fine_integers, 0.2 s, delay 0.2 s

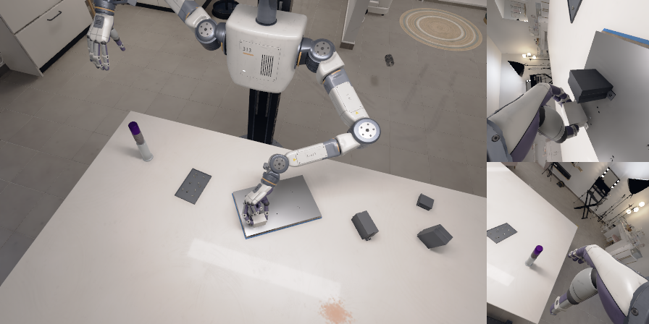R 344 -488 1169, 0 0 -100, 100 0 0, 96, tips 15 -12 123, 21 106 124, 4 106 125, -13 107 122, -28 104 102. L 641 156 818, 60 37 -71, -53 85 0, 41, tips 15 -18 124, 24 -74 125, 6 -74 125, -10 -43 56, -22 -42 51. Base. Camera 1046 200 1784, -54 -15 -83, -29 96 2
34364,-48799,116864,-22181,-22203,-24,9600,1495,-1194,12310,2112,10563,12425,394,10617,12530,-1255,10667,12163,-2815,10435,10223,64081,15552,81849,-6549,22784,2686,4099,1479,-1824,12415,2359,-7431,12519,607,-7416,12547,-967,-4280,5599,-2168,-4191,5104,0,0,0

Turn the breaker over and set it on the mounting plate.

34376,-48802,116877,-22182,-22203,-25,9600,1493,-1193,12310,2112,10562,12425,394,10616,12531,-1256,10666,12164,-2816,10434,10224,63997,15424,81249,-6520,22870,2794,2658,1707,-4641,11699,2261,-5931,12211,582,-6016,12041,-977,-4302,5581,-2136,-4192,5103,1,26,0
